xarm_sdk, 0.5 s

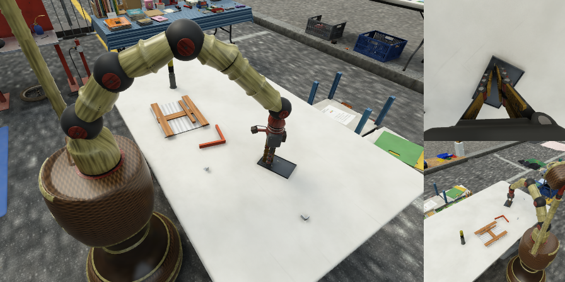R 662 -275 27, 0 0 -100, 62 78 0, 11. Base. Camera 77 -776 814, 38 63 -68, 86 -52 -1
arm.set_servo_cartesian([662.3, -274.9, 27.3, -180.0, -0.2, 141.5])
arm.set_gripper_position(71)
base.move(0.0, 0.0, 0.0)

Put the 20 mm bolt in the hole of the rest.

arm.set_servo_cartesian([662.0, -274.1, 18.5, -180.0, -0.2, 141.5])
base.move(0.0, -0.1, 0.0)
